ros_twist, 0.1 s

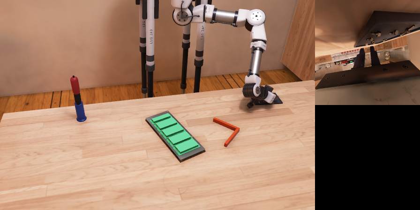R 588 415 29, -29 83 -47, -94 -33 0, 17. Base. Camera 1691 -447 894, -79 17 -59, 21 98 0

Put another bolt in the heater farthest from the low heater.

twist: {linear: {x: -0.002, y: 0.006, z: -0.025}, angular: {x: 0.01, y: 0.04, z: 0.13}}
gripper: {position: 0.011}
cmd_vel: {linear: {x: 0.000, y: 0.000}, angular: {z: 0.00}}
